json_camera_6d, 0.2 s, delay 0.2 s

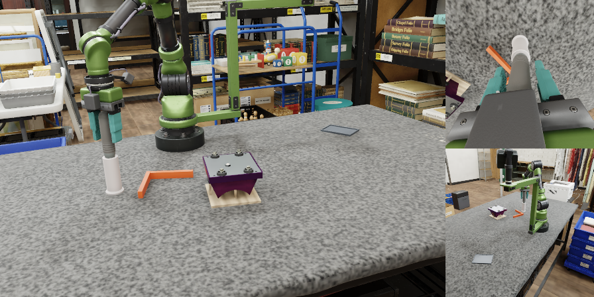R -292 -32 1047, 4 94 34, -90 -12 43, 50. Camera 467, -4 -94 -34
{"arm": {"position": [-0.292, -0.032, 1.047], "rotation": [-0.441, 0.321, -0.838, -0.897, -0.116, 0.427], "gripper": 0.050}}

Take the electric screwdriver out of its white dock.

{"arm": {"position": [-0.292, -0.033, 1.047], "rotation": [-0.441, 0.322, -0.838, -0.897, -0.116, 0.427], "gripper": 0.000}}
